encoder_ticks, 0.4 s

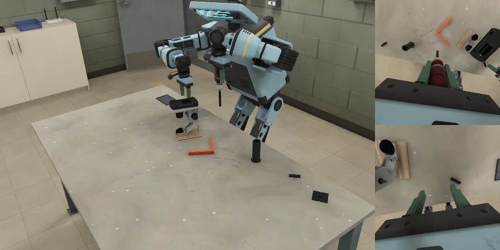R joints 106 31 -90 120 83 -90 90, 392 -93 158, 0 0 -100, -3 -100 0, 61. L joints 137 57 -87 108 -70 107 -126, 438 298 384, 0 0 -100, 0 -100 0, 31. Torso joints 434. Base. Camera 1374 1518 983, -46 -75 -48, -83 55 -6
3254,2406,1029,3409,2990,1024,3069,61,3608,2700,1055,3272,1250,3269,613,31,434,0,0,2048

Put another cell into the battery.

3145,2525,988,3493,2854,1071,3385,61,3608,2699,1055,3272,1250,3270,613,21,434,0,0,2048
